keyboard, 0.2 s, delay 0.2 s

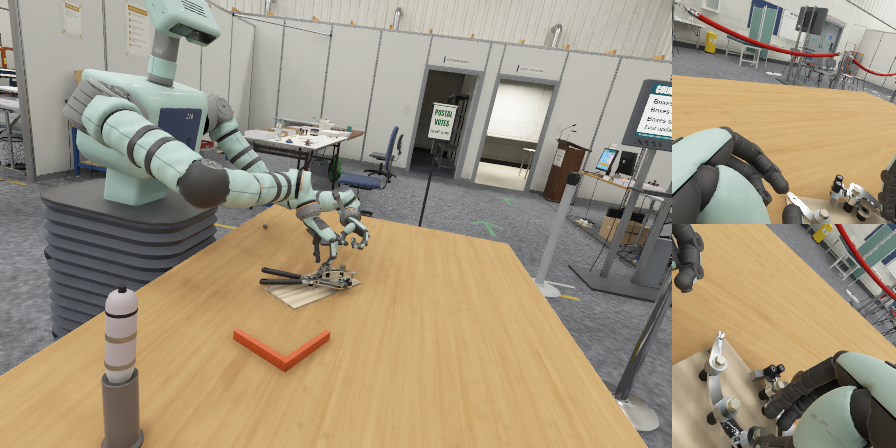R 18 388 902, 0 100 0, 80 0 -60, 13, tips 13 26 104, 20 52 106, 5 53 105. L 88 376 989, -39 50 -77, -89 0 45, 4, tips 14 -27 91, 15 -52 92, 5 -36 62. Base. Camera 449, 4 30 95, 99 -14 0

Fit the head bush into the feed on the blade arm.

L> thumb 0 1 0 index 0 -1 0
